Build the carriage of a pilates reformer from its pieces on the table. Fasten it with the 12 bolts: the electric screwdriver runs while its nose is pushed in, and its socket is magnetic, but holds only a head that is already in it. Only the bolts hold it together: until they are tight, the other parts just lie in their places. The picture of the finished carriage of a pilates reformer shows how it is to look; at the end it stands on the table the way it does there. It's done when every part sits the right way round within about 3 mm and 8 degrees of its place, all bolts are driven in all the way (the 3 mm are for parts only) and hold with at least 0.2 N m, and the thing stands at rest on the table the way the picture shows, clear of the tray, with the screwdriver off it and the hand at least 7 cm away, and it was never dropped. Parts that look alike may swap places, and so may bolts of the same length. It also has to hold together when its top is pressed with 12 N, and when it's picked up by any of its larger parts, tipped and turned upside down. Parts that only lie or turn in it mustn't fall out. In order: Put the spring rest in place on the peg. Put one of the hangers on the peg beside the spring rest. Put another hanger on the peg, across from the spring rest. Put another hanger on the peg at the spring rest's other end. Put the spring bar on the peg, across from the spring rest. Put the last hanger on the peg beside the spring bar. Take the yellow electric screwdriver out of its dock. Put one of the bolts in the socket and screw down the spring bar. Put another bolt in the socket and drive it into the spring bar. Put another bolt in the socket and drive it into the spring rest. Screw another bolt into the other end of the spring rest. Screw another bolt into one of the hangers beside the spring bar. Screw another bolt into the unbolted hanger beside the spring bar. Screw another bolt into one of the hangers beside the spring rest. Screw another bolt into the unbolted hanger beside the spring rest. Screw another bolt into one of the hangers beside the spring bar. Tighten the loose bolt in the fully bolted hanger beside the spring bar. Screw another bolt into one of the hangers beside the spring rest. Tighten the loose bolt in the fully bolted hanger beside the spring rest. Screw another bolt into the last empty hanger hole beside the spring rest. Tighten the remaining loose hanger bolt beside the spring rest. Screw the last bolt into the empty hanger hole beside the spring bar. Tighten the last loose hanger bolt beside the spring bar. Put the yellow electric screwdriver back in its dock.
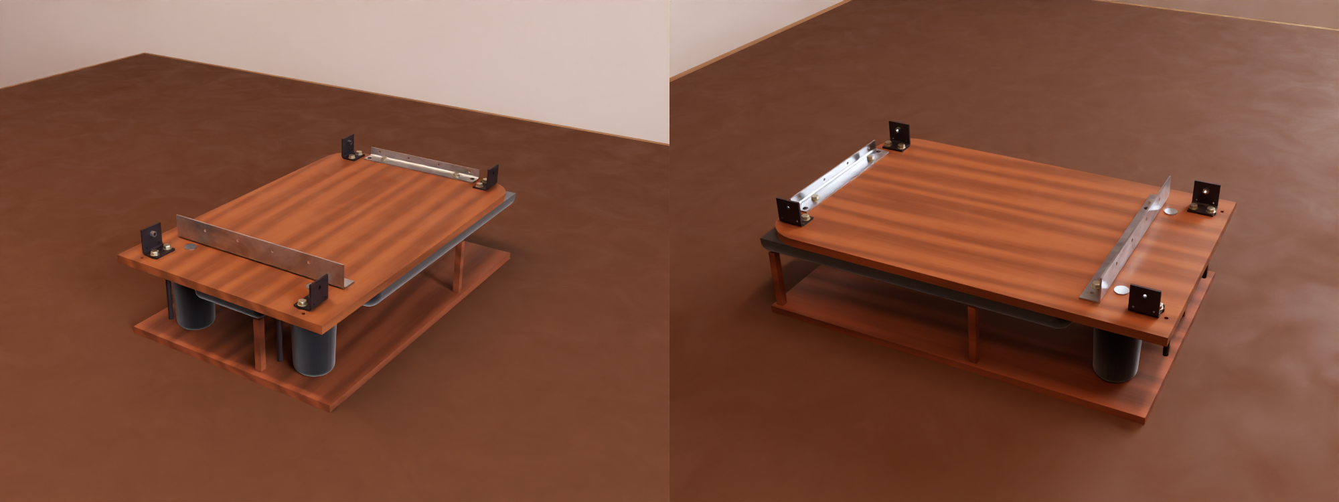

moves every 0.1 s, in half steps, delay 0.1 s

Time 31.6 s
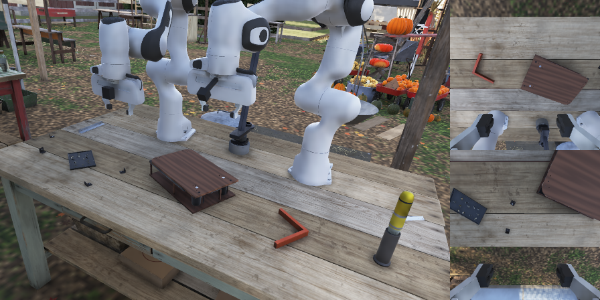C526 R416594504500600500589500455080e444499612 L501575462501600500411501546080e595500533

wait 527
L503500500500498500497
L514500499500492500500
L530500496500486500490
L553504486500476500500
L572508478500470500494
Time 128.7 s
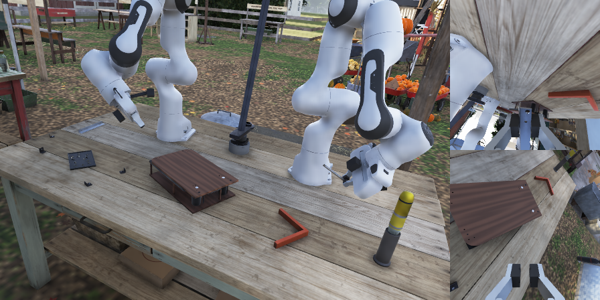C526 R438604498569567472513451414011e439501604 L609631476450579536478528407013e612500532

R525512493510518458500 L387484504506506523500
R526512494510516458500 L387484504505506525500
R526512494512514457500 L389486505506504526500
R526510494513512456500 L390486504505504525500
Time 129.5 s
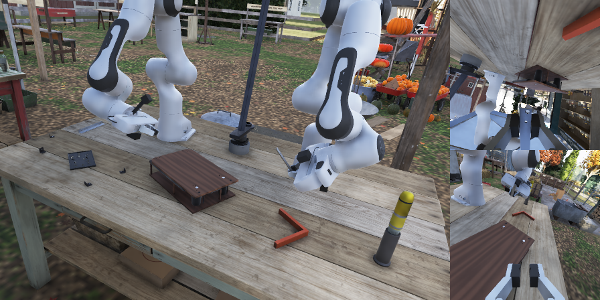C526 R449609495590523464469475408011e431506589 L562626477431556546461525412013e605500525

R528504490514504457500 L386490505505502525500
R529502492513502462500 L383490505505502525500
R531500490511500466500 L383488505505502525500
R531498488508498475500 L386488505505502525500
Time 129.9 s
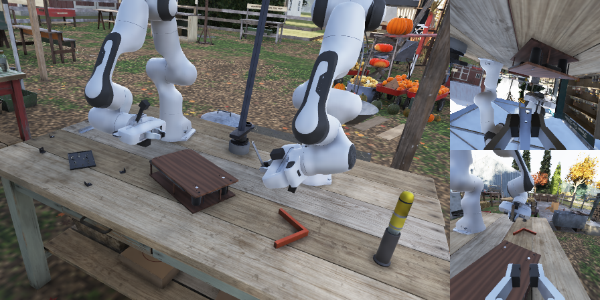C526 R456609493593500462462494408011e428510580 L538624478425543551454521414013e597502517

R531498488 L389488505505500525500
R530498489 L389490505505500525500
R522500492 L389494505503500526500
R516500495 L388494508503500526500
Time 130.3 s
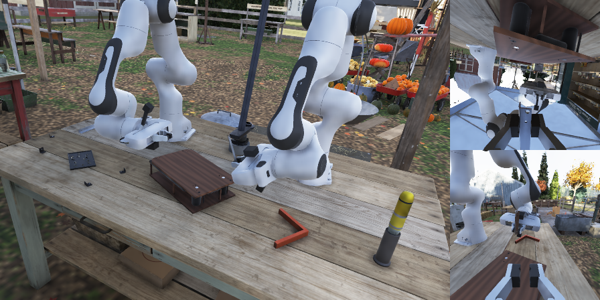C526 R462609490593493463463500407011e428513575 L511621479420526553448514415013e584507507

L389492512505500525500
L389490515503500526500
L386492515504498527500
L389492515505498529500
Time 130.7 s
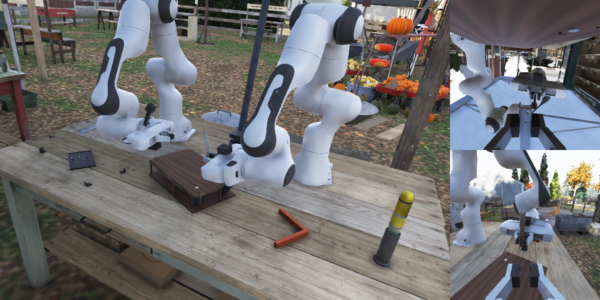C526 R463609490593493463463500407011e428513575 L491620481417512555446507416013e576511503

L400490516505498529500
L420492516503496523500
L444494520503496516500
L467498516
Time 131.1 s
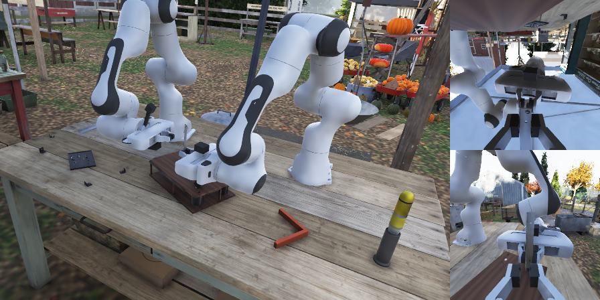C526 R463609490593494463463500407011e428513575 L472618484416495555445500416013e567519497

L485500507
hold
hold
hold
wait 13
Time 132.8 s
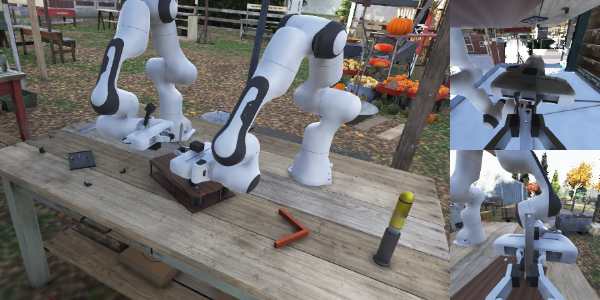C526 R463609490593493463463500407011e428513575 L469618486416493554446499416013e565520496

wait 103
R506500498500502500500
R513498494500506500500
R522498492500508500500
R524498491
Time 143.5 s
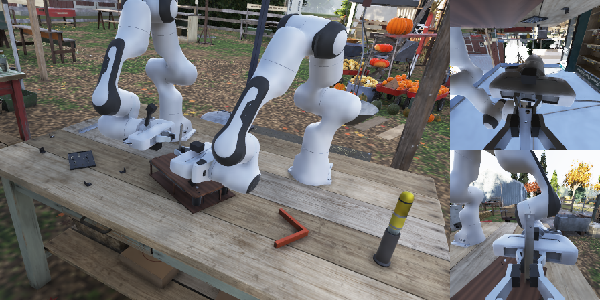C526 R465609490592493461461500408011e429513576 L469618486416493554446499416013e565520496

R521498491
R518498491
R515500493
R512500496
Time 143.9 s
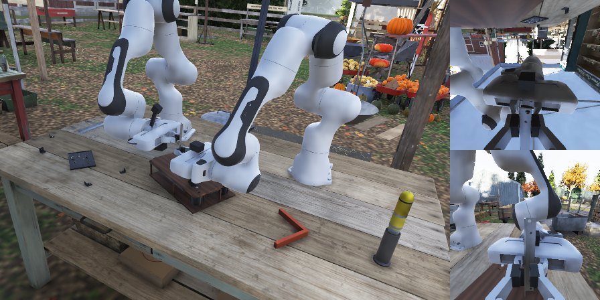C526 R469608488591493459459500409011e430512576 L469618486416493554446499416013e565520496

R505500496
hold
L498500501
R500500500500502500489
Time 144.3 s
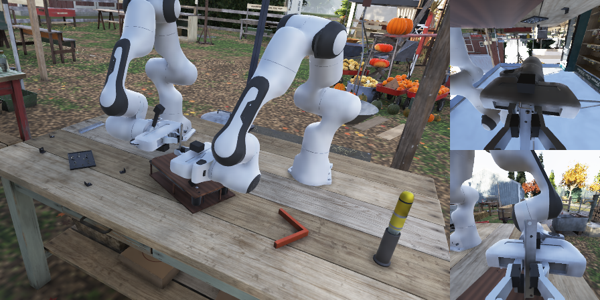C526 R471608487591493459459500409011e431512575 L469618486416493554446499416013e565520496

hold
hold
hold
hold
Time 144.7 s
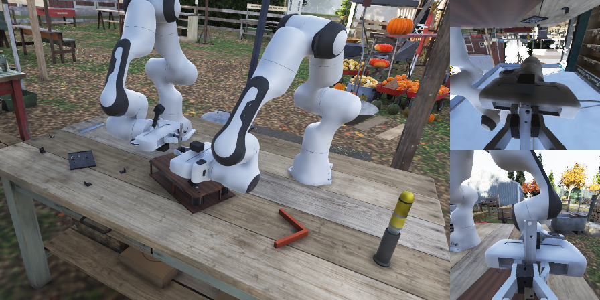C526 R471608487591493459458500409000e431512575 L469618486416493554446499416013e565520496

hold
hold
R500500500500500500500
hold
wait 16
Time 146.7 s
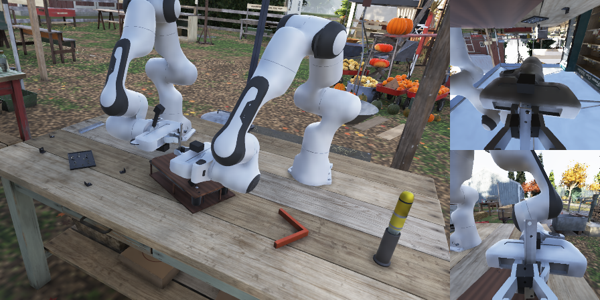C526 R471608487591494459459500409000e431512575 L469618486416493554446499416013e565520496

hold
hold
hold
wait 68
L500500500500500500515
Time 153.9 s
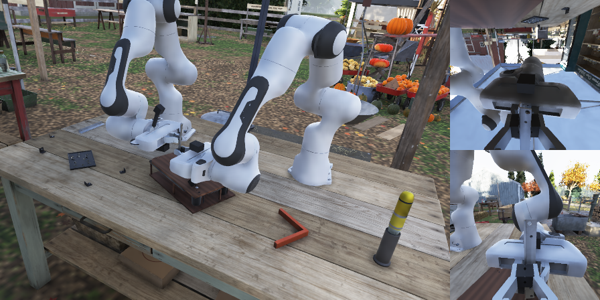C526 R471608487591494459459500409000e431512575 L469618486416493554446499416013e565520496

L500500500500500500511
hold
hold
L503500497
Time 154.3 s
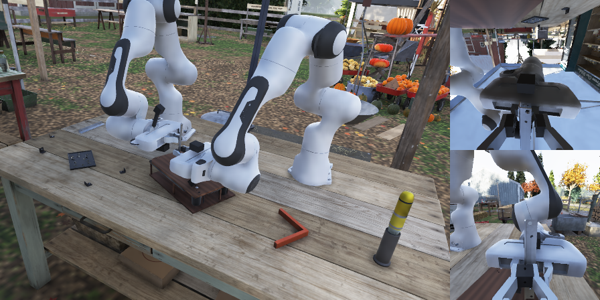C526 R471608487591493459459500409000e431512575 L469618486416493554446499416024e565520496

L514500491
L526502481
L540502473494500499500
R498500501503500503500 L549502468485500497500
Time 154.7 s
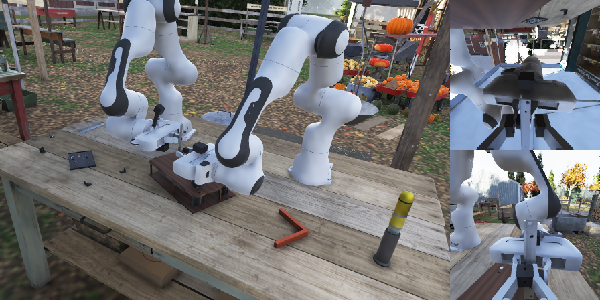C526 R471608487591493459459500409000e431512575 L473618484416494554446499416024e566520496

R498504507506500511500 L554500462469500494500
R496510514512498524500 L557500459455502492500
R494518521518496542500 L554494456448504490500
R492522525525494557500 L552492456447506489500
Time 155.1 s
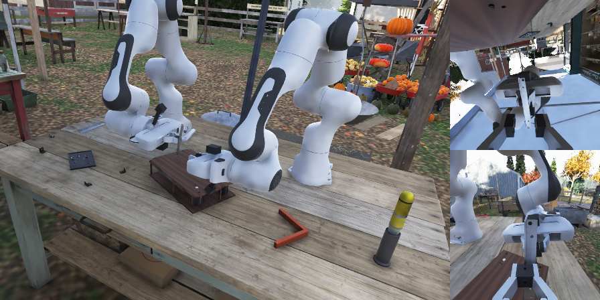C526 R470611490591512460460500408000e434509581 L486618475417514553445477420024e574513500

R489524524528492570500 L550490454446510487500
R487526526529490580500 L555492453446512487500
R485526530524484584500 L553492454446516487500
R482524535518478583500 L550492454447518486500
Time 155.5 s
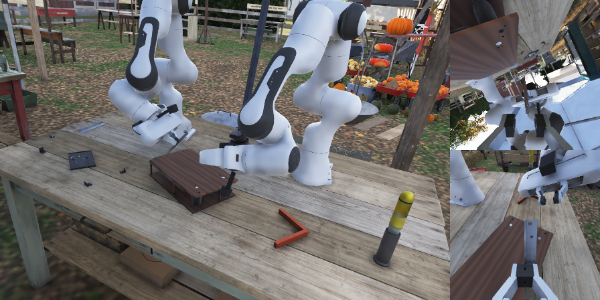C526 R467616496573563474468499405000e442503593 L497616465423541549436454439024e581507508

R480524545513470577500 L549490455449520485500
R480522555510464569500 L549490455448522483500
R480524568507458556500 L548490454448526483500
R479526573505454547500 L548492454451528483500
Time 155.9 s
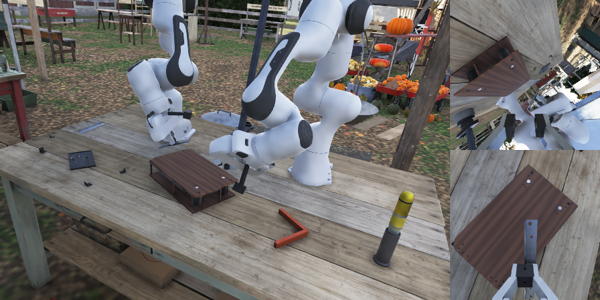C526 R462621507538592493494495400000e445501602 L508614456437566541423444470024e586504514

R479528579503450536500 L548494451454530481500
R479526579501448527500 L548494451454534478500
R479526576501450520500 L546494452456536477500
R483526568500452516500 L545498454457538476500
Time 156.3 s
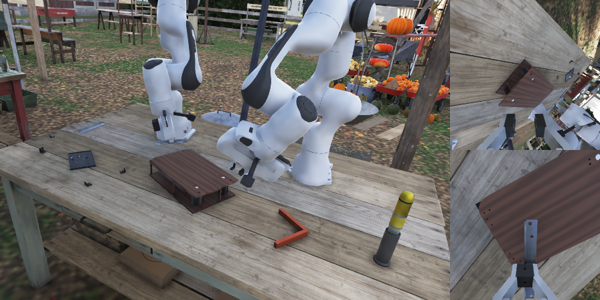C526 R458626523518598504531498405000e447500610 L518613446456585529412452508024e589503517

R487526557499456508500 L545504454459540474500
R488528546498458504500 L543508455460542473500
R491534530498464501500 L540516457463544471500
R495538519498470501500 L535524461466544468500
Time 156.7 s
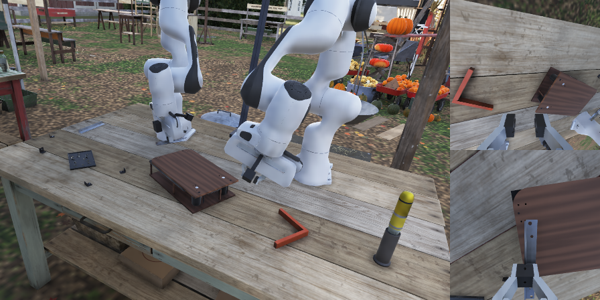C526 R455633532513599506559498419000e447500611 L528614436481597513414477545024e590503516

R499540508500484500500 L527532470473540470500
R501538504 L518534481480534475500
R501534502 L509536492487520484500
R502526499 L503530497494508492500
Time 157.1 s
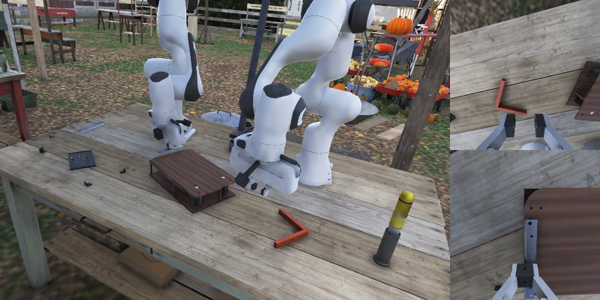C526 R455641534512599507565498424000e446501603 L532621432500600501425499567024e587504513

R500514500 L500518500
hold
hold
hold
hold
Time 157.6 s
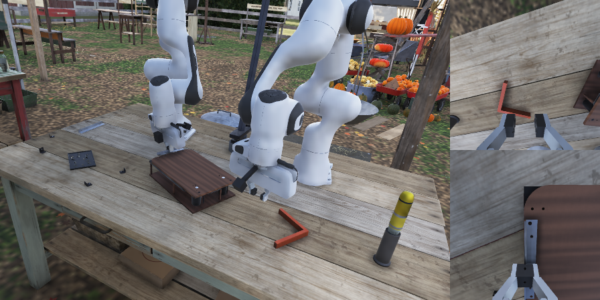C526 R455642534512599507565498424000e446501600 L532623432501600500426501567024e586505512

hold
hold
hold
hold
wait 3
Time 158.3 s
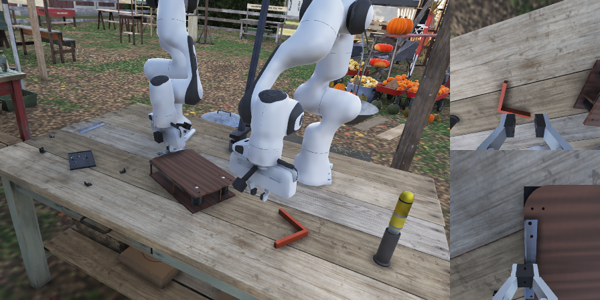C526 R455642534512599507564498424000e446501600 L532623432501600500426501567024e586505512

hold
hold
hold
hold
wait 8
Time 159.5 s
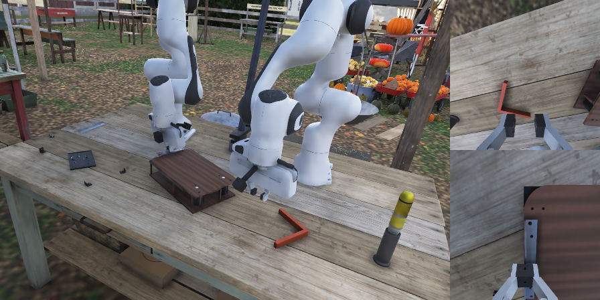C526 R455642534512599507564498424000e446501600 L532623432501600500426501567024e586505512

hold
hold
hold
hold
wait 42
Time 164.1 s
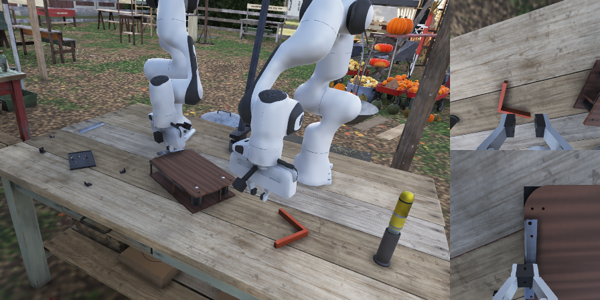C526 R455642534512599507564498424000e446501600 L532623432501600500426501567024e586505512

hold
hold
hold
hold
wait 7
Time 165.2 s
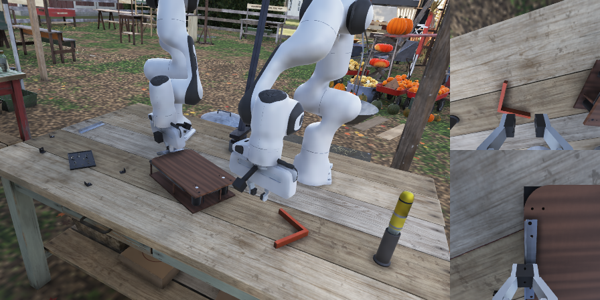C526 R455642534512599507564498424000e446501600 L532623432501600500426501567024e586505512

hold
hold
hold
hold
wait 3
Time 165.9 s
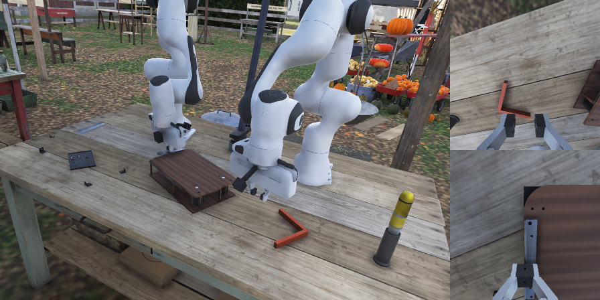C526 R455642534512599507564498424000e446501600 L532623432501600500426501567024e586505512

hold
hold
hold
hold
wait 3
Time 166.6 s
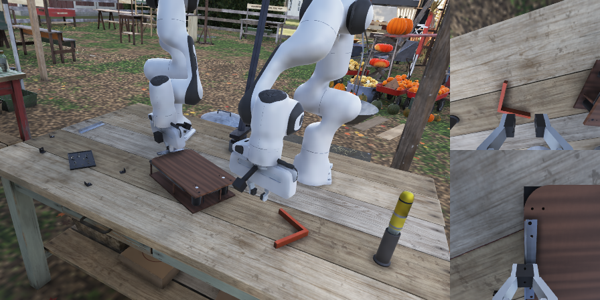C526 R455642534512599507564498424000e446501600 L532623432501600500426501567024e586505512

hold
hold
hold
hold
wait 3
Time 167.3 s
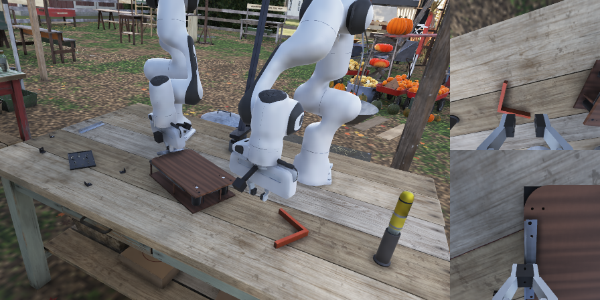C526 R455642534512599507564498424000e446501600 L532623432501600500426501567024e586505512

hold
hold
hold
hold
hold
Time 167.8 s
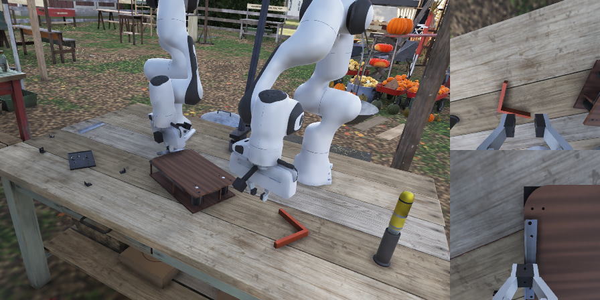C526 R455642534512599507564498424000e446501600 L532623432501600500426501567024e586505512

hold
hold
hold
hold
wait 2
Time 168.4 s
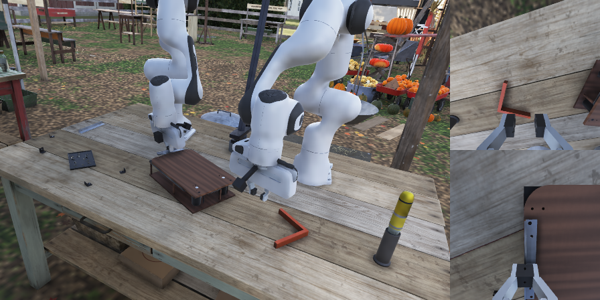C526 R455642534512599507564498424000e446501600 L532623432501600500426501567024e586505512

hold
hold
hold
hold
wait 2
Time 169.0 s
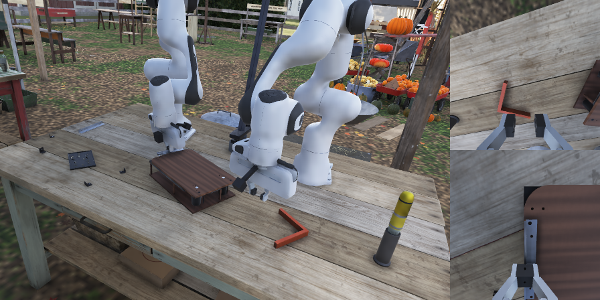C526 R455642534512599507564498424000e446501600 L532623432501600500426501567024e586505512

hold
hold
hold
hold
hold
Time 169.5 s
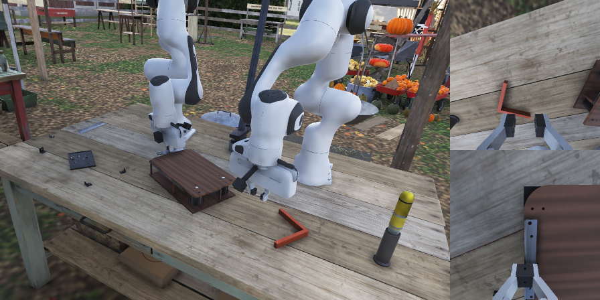C526 R455642534512599507564498424000e446501600 L532623432501600500426501567024e586505512

hold
hold
hold
hold
hold
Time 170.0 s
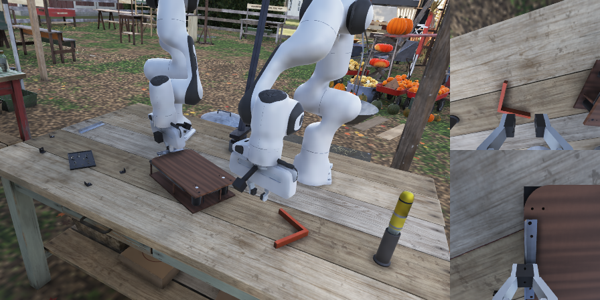C526 R455642534512599507564498424000e446501600 L532623432501600500426501567024e586505512

hold
hold
hold
hold
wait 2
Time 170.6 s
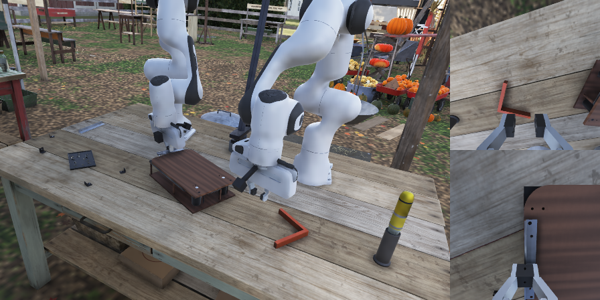C526 R455642534512599507564498424000e446501600 L532623432501600500426501567024e586505512

hold
hold
hold
hold
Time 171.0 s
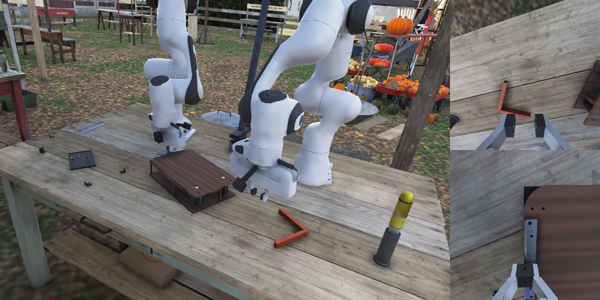C526 R455642534512599507564498424000e446501600 L532623432501600500426501567024e586505512

hold
hold
hold
hold
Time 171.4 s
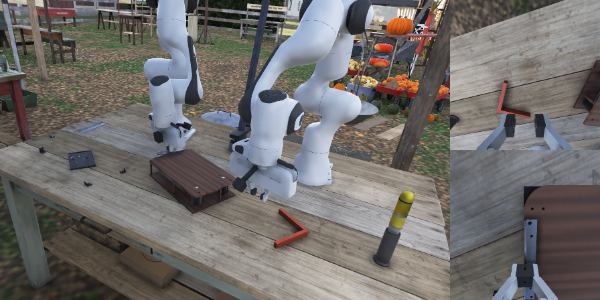C526 R455642534512599507564498424000e446501600 L532623432501600500426501567024e586505512

hold
hold
hold
hold
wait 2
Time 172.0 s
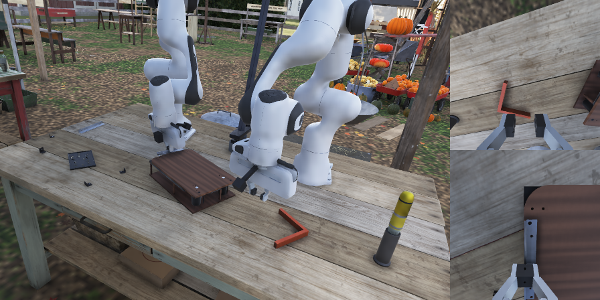C526 R455642534512599507564498424000e446501600 L532623432501600500426501567024e586505512

hold
hold
hold
hold
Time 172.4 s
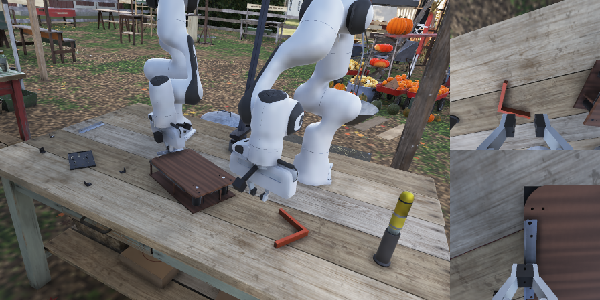C526 R455642534512599507564498424000e446501600 L532623432501600500426501567024e586505512

hold
hold
hold
hold
hold
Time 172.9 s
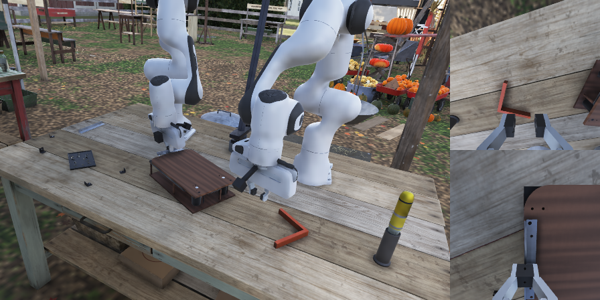C526 R455642534512599507564498424000e446501600 L532623432501600500426501567024e586505512

hold
R502502499
R503506497506498501500
R504508499508498501500
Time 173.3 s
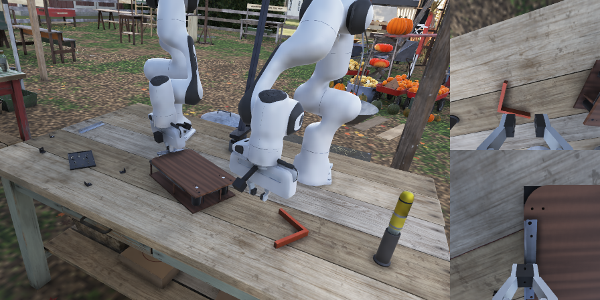C526 R455642534512599507564498424000e446501600 L532623432501600500426501567024e586505512

R502508499
R500506500503500500500
R500506500
hold
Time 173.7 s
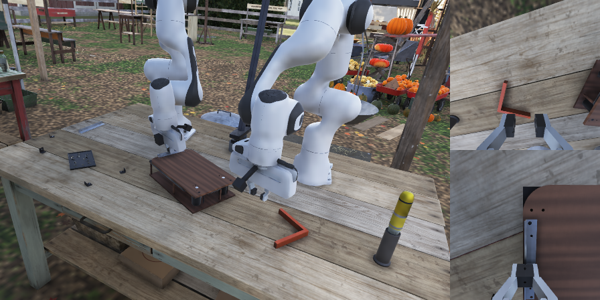C526 R455644533511599512565501424000e445502597 L532623432501600500426501567024e586505512

hold
R500502500500500500514
R500502500500500500510
hold
